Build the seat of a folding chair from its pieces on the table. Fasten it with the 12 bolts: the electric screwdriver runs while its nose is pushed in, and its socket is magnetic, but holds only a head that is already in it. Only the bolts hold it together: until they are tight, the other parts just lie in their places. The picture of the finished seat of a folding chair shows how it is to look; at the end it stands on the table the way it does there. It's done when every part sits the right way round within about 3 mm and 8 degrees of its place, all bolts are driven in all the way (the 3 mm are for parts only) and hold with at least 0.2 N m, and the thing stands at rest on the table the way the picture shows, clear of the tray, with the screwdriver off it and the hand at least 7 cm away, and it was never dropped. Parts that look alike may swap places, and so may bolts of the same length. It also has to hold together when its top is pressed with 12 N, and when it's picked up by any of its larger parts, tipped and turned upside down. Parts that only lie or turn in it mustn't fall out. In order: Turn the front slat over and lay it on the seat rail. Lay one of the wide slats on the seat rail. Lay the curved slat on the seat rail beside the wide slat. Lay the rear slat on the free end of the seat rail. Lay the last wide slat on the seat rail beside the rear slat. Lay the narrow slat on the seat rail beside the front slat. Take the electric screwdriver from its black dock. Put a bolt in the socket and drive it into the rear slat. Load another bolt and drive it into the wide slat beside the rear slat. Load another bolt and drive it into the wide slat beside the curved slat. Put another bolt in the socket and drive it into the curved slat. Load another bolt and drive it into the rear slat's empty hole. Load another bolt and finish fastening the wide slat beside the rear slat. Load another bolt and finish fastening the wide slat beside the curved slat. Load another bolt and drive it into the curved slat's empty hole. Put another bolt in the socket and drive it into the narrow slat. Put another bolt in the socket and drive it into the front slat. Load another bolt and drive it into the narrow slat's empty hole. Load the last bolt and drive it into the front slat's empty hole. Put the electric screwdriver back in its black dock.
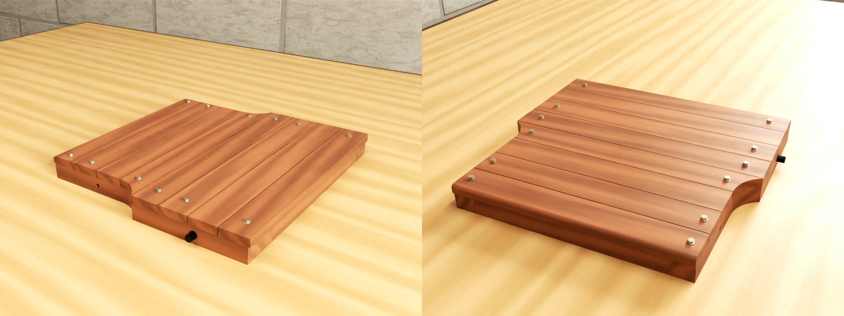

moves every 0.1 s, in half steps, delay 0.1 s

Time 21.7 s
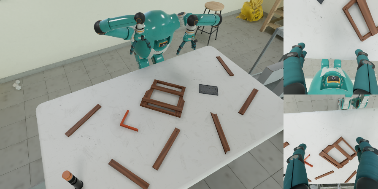C550 R496693520500600500589500545126t500425646i512574647m488574647e427658537 L583703531500600500411500455126t500575645i512426647m488426647e640666575

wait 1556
R499502496500496500500
R498506491500490498500
R494508489500486498500
R493510486498482498500e492510500
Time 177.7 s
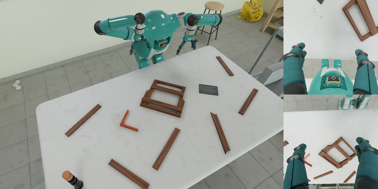C550 R496694519501600500587499549126t500425646i512574647m488574647e426660536 L583703532500600500411500455126t500575645i512426647m488426647e640666575

R494514482499476496500
R494516478499470496500
R493522474499466496500e493518496
R494524472499460496500
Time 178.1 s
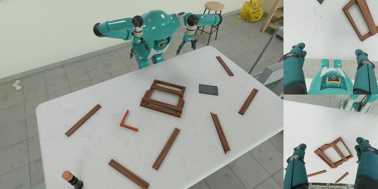C550 R494697515504600500576497565126t500425646i512574647m488574647e424663535 L583703531500600500411500455126t500575645i512426647m488426647e640666575

R496526472499456496500
R496532471499452496500
R498534471497446495500
R500538471497442495500e497526487
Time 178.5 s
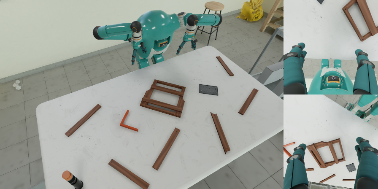C550 R493703508507600501549495587126t500425646i512574647m488574647e423669533 L583703531500600500411500455126t500575645i512426647m488426647e640666575

R504540472497440497500e500528482
R510540473495438497500e505528477
R514544472495432497500e507528475
R518544475495432497500e511526476
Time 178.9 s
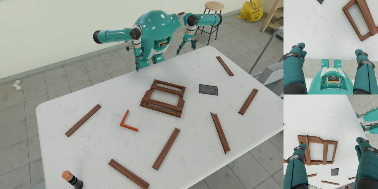C550 R495712502509600502505497600126t500425646i512574647m488574647e423675528 L583703531500600500411500455126t500575645i512426647m488426647e640666575

R519542480494432499500e514524474
R520542482494430501500e518520475
R524540483494430501500e520514476
R523538487496434501500e520514476
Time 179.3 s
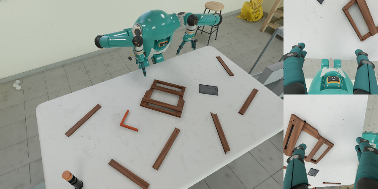C550 R499722498508600503455501589126t500425646i512574647m488574647e427681523 L583703531500600500411500455126t500575645i512426647m488426647e640667574

R523532487494436501500e519508478
R523534489495438503500e521508478
R523530491495442503500e523506480
R520526494495448503500e520504482
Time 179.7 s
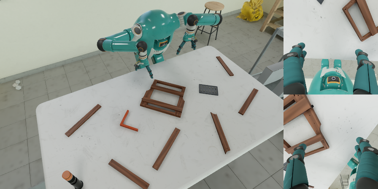C550 R503728495506600503422502563126t500425646i512574647m488574647e431682519 L583703531500600500411500455126t500575645i512426647m488426647e640666575

R517520496495452503500e517500485
R515518495495458503500
R513518497497466503500e515502489
R509510496497474503500
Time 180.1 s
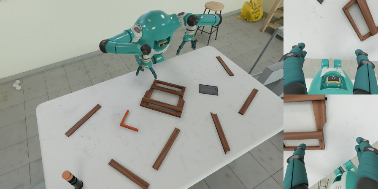C550 R507733494502600502405501530126t500425646i512574647m488574647e435683515 L583704532500600500411500455126t500575645i512426647m488426647e640667574

R507508497498480502500
R504504499498486500500e505496497
R502502500500494500500
hold
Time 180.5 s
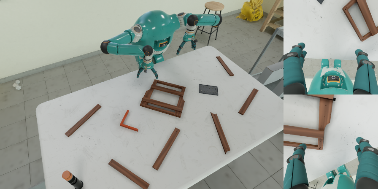C550 R509734493501600500401501514126t500425646i512574647m488574647e437682514 L583703531500600500411500455126t500575645i512426647m488426647e640665575

hold
hold
hold
hold
hold
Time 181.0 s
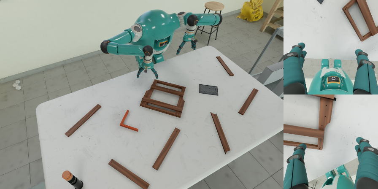C550 R509735494500600500401500515126t500425646i512574647m488574647e437682514 L583703531500600500411500455126t500575645i512426647m488426647e640666575

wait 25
Lt500497500i500503500m500503500
L510502502500494500500t500489500i500511500m500511500
L522506505500484500500t500488500i500512500m500512500e514488521
Re500498500 L539514508500470500500t500490500i500511500m500511500
L554516514500456500500t500493500i500511500m500511500
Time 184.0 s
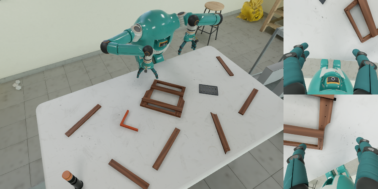C550 R509735494500600500401500514126t500425646i512574647m488574647e437683514 L586704532500600500415500448109t500564646i512438647m488438647e644664579

L570520515500444500500t500494500i500511500m500511500
L584532518500436500500t500494500i500511500m500511500
L588530521500430500500t500494500i500511499m500511499
L587532525500430500500t500493499i500511494m500511494
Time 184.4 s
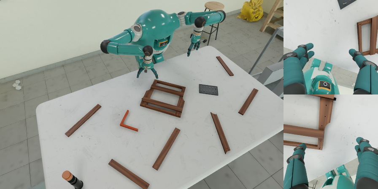C550 R509735494500600500401500515126t500425646i512574647m488574647e437682514 L602709536500600500445500416088t500556646i512451647m488451647e654666591

L587534525500430500500t500492499i500512489m500512489
L587536523500430500500t500491499i500512486m500512486
L586538521500432500500t500491495i500504493m500504493
L585540523502432498500t500491491i500503494m500503494
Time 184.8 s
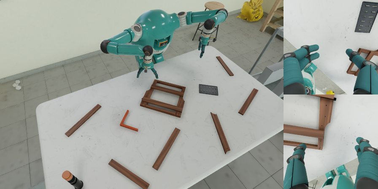C550 R509735494500600500401500515126t500425646i512574647m488574647e437682514 L619716540500600500488500401065t500548645i512465636m488465636e660669602

L585544524502432498500t500490488i500502497m500502497
L585546523500434500500t500490492i500501500m500501500
L586548521498436500500t500492499i500504498m500504498
L586548521500434498500t500490501i500510496m500510496
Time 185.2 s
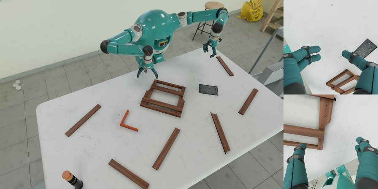C550 R509735494500600500401500515126t500425646i512574647m488574647e437682514 L640727546499600500544500410047t500533633i512468632m488468632e666674617

L584548520500436498500t500485497i500514494m500514494
L583550522500436500500t500489494i500509497m500509497
L581552524500436500500t500508496i500492503m500492503
L579554523500438498500
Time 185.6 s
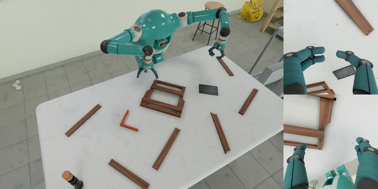C550 R509735494500600500401500515126t500425646i512574647m488574647e437682514 L658737551499600500581501442022t500520630i512480627m488480627e668677625

L579556523498440498500
L579556521498440500500
L577556521500440500500t500501500
L570556519500444500500
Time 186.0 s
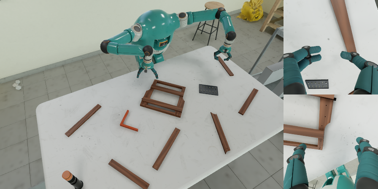C550 R509735494500600500401500515126t500425646i512574647m488574647e437682514 L673748555500600500598500479045t500532630i512470631m488470631e669680629

L556556516500456498500
L545554512500466498500
L527546506498478498500e500510492
Re502500500 L514538503498488500500
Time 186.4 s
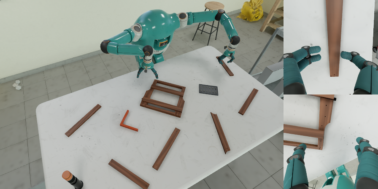C550 R509735494500600500401500515126t500425646i512574647m488574647e437682514 L686760559500600501599500513046t500532630i512469631m488469631e669684629

L504528501
L502520498
L498518500
L498508500
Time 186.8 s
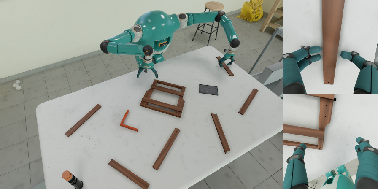C550 R509735494500600500401500515126t500425646i512574647m488574647e437682514 L688768559500600500598500519046t500532630i512469631m488469631e669685627

L498502500
hold
hold
hold
hold
hold
Li500499500
Lm500499500
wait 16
Li500500501
hold
hold
hold
hold
hold
hold
hold
Li500499500
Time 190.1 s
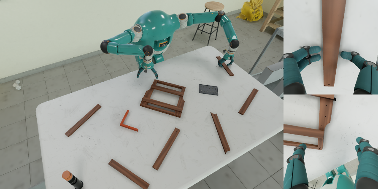C550 R509735494500600500401500515126t500425646i512574647m488574647e437682514 L687768559500600500598500519046t500532630i512469631m488469631e669685627

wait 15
Li500501500m500502500
L500502500t500497500i500505500m500505500
L500504500
Lt500494500i500505500m500505500
L502504500t500495500i500505500m500505500
Lt500496500i500505500m500505500
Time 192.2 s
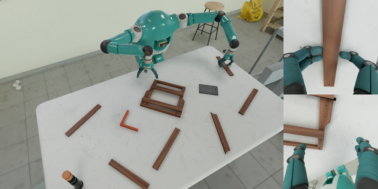C550 R509735494500600500401500515126t500425646i512574647m488574647e437682514 L687768559500600500598500519039t500529630i512473630m488473630e669686627

L500504500t500497500i500505500m500502500
Lt500501500i500501500
Lt500495497i500504498m500505498
Lt500489494i500509496m500510496
Lt500486493i500511495m500512495
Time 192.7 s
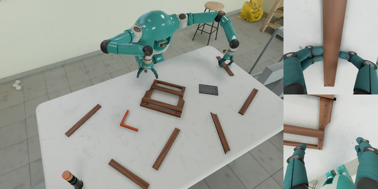C550 R509735494500600500401500515126t500425646i512574647m488574647e437682514 L687768559500600500598500519032t500526629i512477630m488477630e669686627

Lm500511496
Lt500485494i500512496m500512496
L502498500
L502496500m500513496
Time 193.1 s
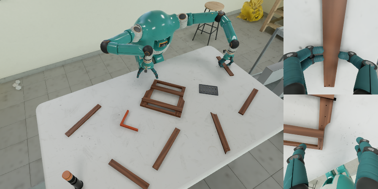C550 R509735494500600500401500515126t500425646i512574647m488574647e437682514 L687768559500600500598500519030t500525628i512477629m488478630e669686627

L500488500m500513495
L498478500
L498468500
L500462500
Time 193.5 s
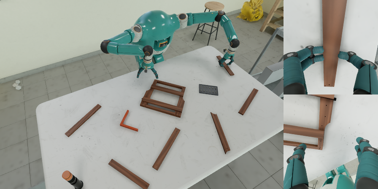C550 R509735494500600500401500515126t500425646i512574647m488574647e437682514 L687765559500600500598500518030t500525629i512477630m488478630e669684628

L500454500
L497448497
L487444495499502504500
L475444493496504509500
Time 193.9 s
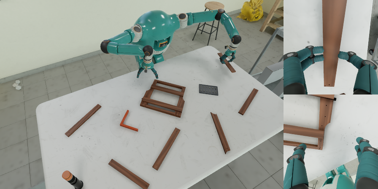C550 R509735494500600500401500515126t500425646i512574647m488574647e437682514 L687756559500600500598500519030t500525629i512477630m488478630e669682629

L458448487490506516500
L443452481487508524500
L429454478486508528500
Rt500501500i500499500m500499500 L419460476483510529500
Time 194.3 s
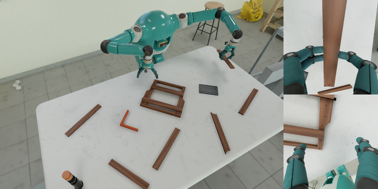C550 R509735494500600500401500515126t500425646i512574647m488574647e437682514 L678745556488599493598512514030t500525629i512477630m488478630e669679632

R506496499503504497500t500510500i500490500m500490500 L416466474481512531500
R514490501506512491500t500512500i500488500m500488500 L414470471481512533500e499492506
R528480502512524484500t500511499i500489499m500489499 L414470471481510531500
R542472505520534476500t500508499i500490499m500490499 L414468471479510530500
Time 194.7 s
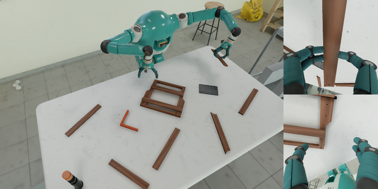C550 R511733494505600503402504521110t500436646i512563647m488563647e437681514 L657736549463591481593538501030t500525629i512478630m488478630e668678634

R554464506527544469500t500506500i500489500m500489500 L414474473477510532500
R562456505532550464500t500506500i500488500m500488500 L414474473477510532500
R568454507539554463500t500506500i500487498m500488498 L412478473477508530500
R568458507544552465500t500507500i500488494m500488494 L412480471475508529500i500512495
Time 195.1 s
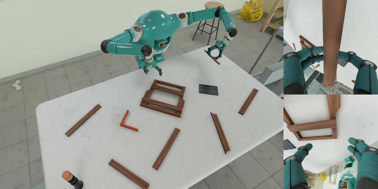C550 R524725495532593518418517554089t500444646i512549646m488549646e437682514 L638730543442576471581556487030t500525629i512478630m488478630e669679634

R570462509550550468500t500508500i500487488m500487488 L412482471475508531500
R571464511553546471500t500509499i500488486m500488486 L412484471475508531500
R572468509557542471500t500509495i500496493m500496493 L410486470473508529500
R570468507561540472500t500509491i500497495m500497495 L408488470473506529500e504524474
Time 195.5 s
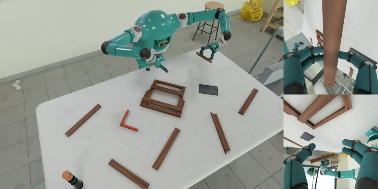C550 R540716498560573533447506585061t500454645i512532633m488532633e439685512 L618726536426555462566569471030t500525629i512478630m488478630e669684631

R570472509565536473500t500510488i500499498m500499498 L406490470473504531500
R570476509567530476500t500510492i500500499m500499500 L408492472473504531500
R570484509570524478500t500508499i500495498m500495498 L410498472473504529500
R572484509570520478500t500510500i500491497m500490497 L410494472471502529500
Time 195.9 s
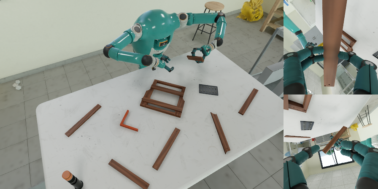C550 R556709500581540543467469589047t500467633i512531631m488531631e443693508 L597723529415529457549574454030t500525629i512478630m488478630e670694623

R566488508566516479500t500514497i500488496m500488495 L416496474474502527500
R558492508557512482500t500493499i500504501m500504501 L425498476476502524500e487578456
R544494505544506487500t500493496 L443500481482500517500
R532496505530504492500t500492498 L460500487489500512500
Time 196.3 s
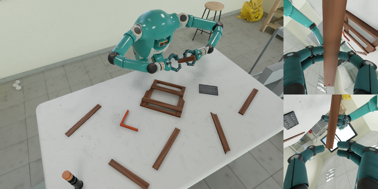C550 R568706502588511546470438573030t500476632i512523628m488523628e449703506 L582722524411507455536572441030t500525629i512478630m488478630e668707616

R516496503515502495500t500499497 L481498494494500507500
R505502503
L498500500
R500500502500500500500
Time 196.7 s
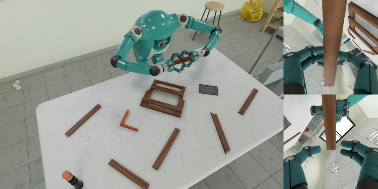C550 R573706502589500545468429563045t500468629i512531630m488531630e452708505 L576721522411500455532571437030t500525629i512478630m488478630e666713613

hold
R500500500
Lm500513494
hold
Lt500486494
hold
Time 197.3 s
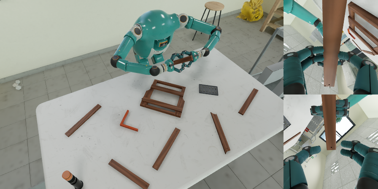C550 R573706502589500545468429563045t500468629i512531630m488531630e452708505 L576721522411500455532571437030t500525629i512478630m488478630e666713613

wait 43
R502500500
R507500504
R515500507
R524502511
R530500513
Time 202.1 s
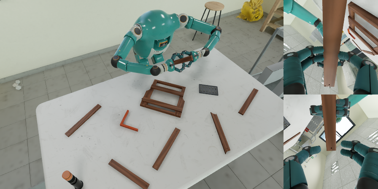C550 R574706503589500545468429563045t500468629i512531630m488531630e453709505 L576721522411500455532571437030t500525629i512478630m488478630e666713613

R532498515502500498500
R531498517
R530500515
R526500512
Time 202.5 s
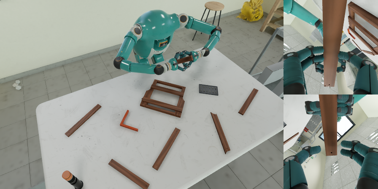C550 R582706507589499545468429562045t500468629i512531630m488531630e459710503 L576721522411500455532571437030t500525629i512478630m488478630e666713613

R519500508
R513498507
R509500506 Li500513495
R505500505
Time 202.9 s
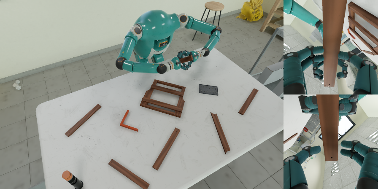C550 R585705508589499545468429562045t500468629i512531630m488531630e461710502 L576721522411500455532571437030t500525629i512478630m488478630e666713613

hold
R500500500
Rt500506500i500497500m500497500
Rt500507500i500495500m500495500
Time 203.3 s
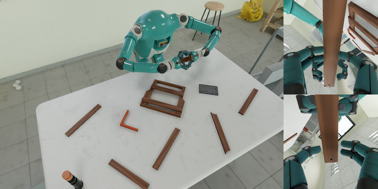C550 R586706509589499545468429562044t500470629i512530630m488530630e462710502 L576721522411500455532571437030t500525629i512478630m488478630e666713613

hold
Rt500503500i500495500m500495500
Rt500497500i500495500m500495500
Rm500498500
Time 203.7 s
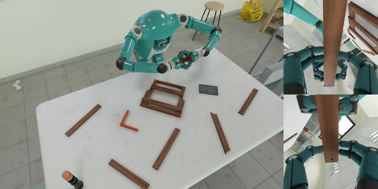C550 R586706509589499545468429562034t500474630i512525630m488525631e462710502 L576721522411500455532571437030t500525629i512478630m488478630e666713613

Rt500501499i500499500
Rt500508497i500495498m500495498
Rt500514494i500491495m500490495
Rt500514494i500489495m500488495
Rt500514494i500487495m500487495
